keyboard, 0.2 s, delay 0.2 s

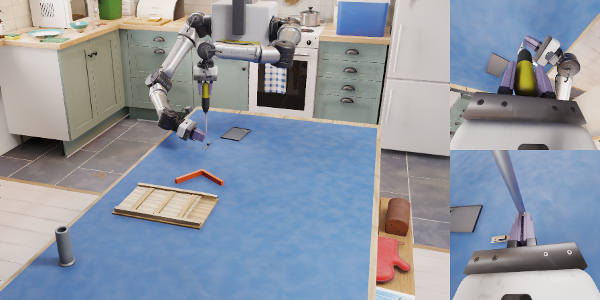R -97 810 1949, 89 36 -27, -30 0 -96, 2. L -80 603 1943, -1 100 -5, -100 -1 4, 32. Base. Camera 877, 0 41 91, 100 0 0

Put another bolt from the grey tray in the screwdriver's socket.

R> x2 L> s1 x32
